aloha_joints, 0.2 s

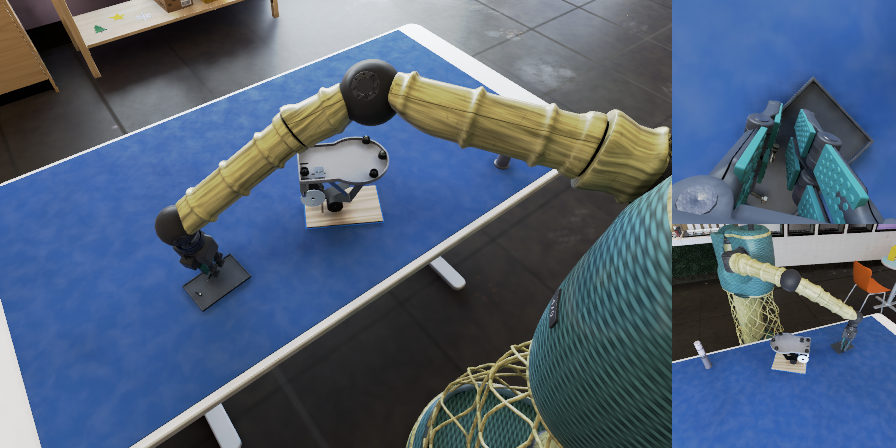R joints 94 4 46 58 -70 -65 134, 918 -22 33, 1 -21 -98, -100 -7 0, 16. Torso joints 707. Base. Camera 395 410 981, 23 -57 -79, -92 -38 0
[1.644, 0.067, 0.800, 1.010, -1.217, -1.135, 2.335, 0.15, 0.707, 0.000, 0.000, 0.000]

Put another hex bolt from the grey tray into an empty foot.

[1.638, 0.066, 0.796, 1.007, -1.217, -1.130, 2.334, 0.15, 0.707, 0.000, 0.000, 0.000]
